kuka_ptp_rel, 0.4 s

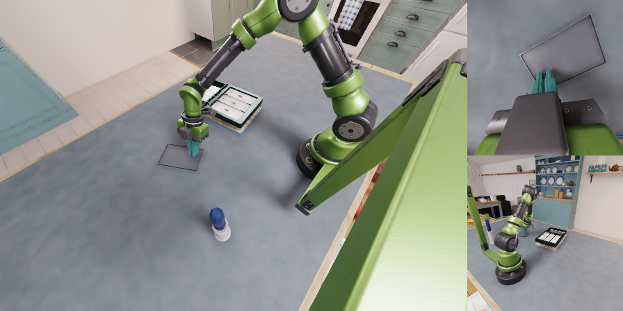R joints -8 42 30 99 -15 44 -83, 370 286 26, -8 30 -95, 97 24 0, 6. Camera 27 448 533, 36 -41 -84, -75 -67 0

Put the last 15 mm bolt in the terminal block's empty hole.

PTP_REL {A1 4.98, A2 -4.57, A3 1.13, A4 -1.97, A5 -0.12, A6 7.88, A7 -4.21}
GRIP(3.5)
